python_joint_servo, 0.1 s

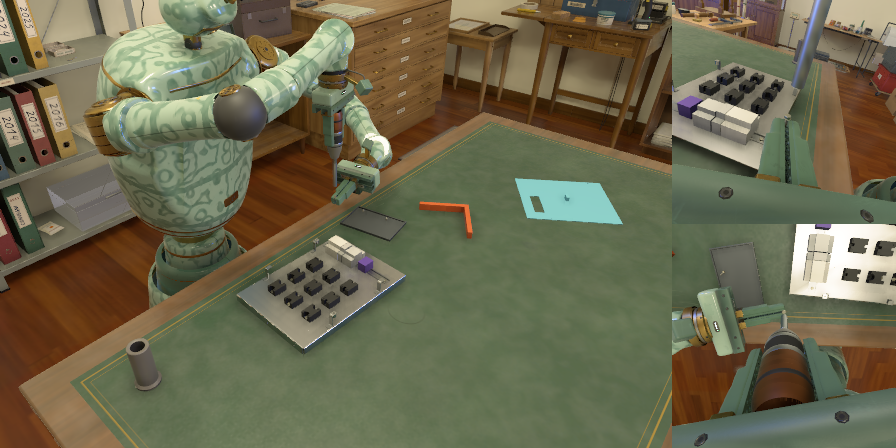R joints 116 3 -81 90 -120 124 46, 438 51 276, 1 0 -100, 0 -100 0, 38. L joints 53 50 -63 105 -56 53 -102, 440 62 105, -8 -98 -19, -100 8 0, 2. Torso joints 234. Base. Camera 930 -903 775, -38 73 -57, 89 45 -1
right.servo_j([2.031, 0.060, -1.414, 1.572, -2.088, 2.158, 0.799])
right.gripper.move(0.038)
left.servo_j([0.918, 0.873, -1.106, 1.828, -0.983, 0.927, -1.777])
left.gripper.move(0.002)
torso.move(0.234)
base.move(0.000, 0.000, 0.000)

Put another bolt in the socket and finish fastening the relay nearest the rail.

right.servo_j([2.033, 0.060, -1.413, 1.572, -2.087, 2.160, 0.799])
right.gripper.move(0.028)
left.servo_j([0.903, 0.868, -1.092, 1.822, -0.968, 0.934, -1.801])
left.gripper.move(0.000)
